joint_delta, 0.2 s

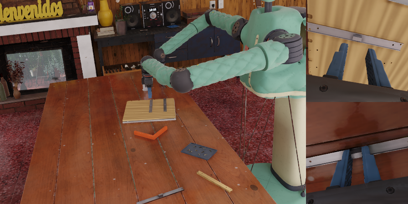R joints 26 93 -49 112 83 -67 20, 541 -657 777, 0 0 -100, 3 -100 0, 17. L joints 82 5 -93 90 -99 86 -108, 700 -244 852, 1 -1 -100, 22 98 0, 30. Torso joints 630. Camera 1000 1741 1659, -14 -91 -39, -98 19 -8

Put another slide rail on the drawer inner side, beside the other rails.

R503505503504506495497493 L499513501514499499516530
